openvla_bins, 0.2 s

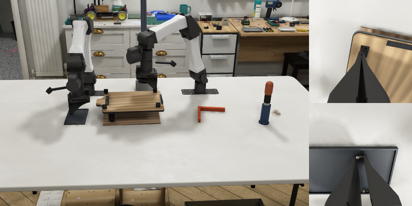R -400 43 1758, -1 90 44, -25 -43 87, 12. L 5 -77 1796, -1 89 46, 8 46 -88, 0. Camera 835, 0 -90 -44

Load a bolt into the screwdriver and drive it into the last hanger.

128 126 127 126 130 129 32 128 128 128 128 128 128 0
